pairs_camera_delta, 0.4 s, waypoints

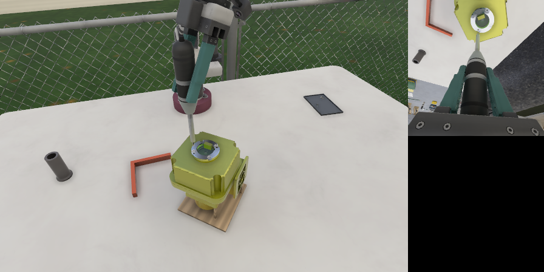R -33 -80 401, -29 86 42, 59 50 -63, 36. Camera 561, -4 -76 -65

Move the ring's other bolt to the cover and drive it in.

position x=-3 y=-1 z=-2 rotation rx=+0.3 ry=-2.7 rz=-2.7 grip=-36
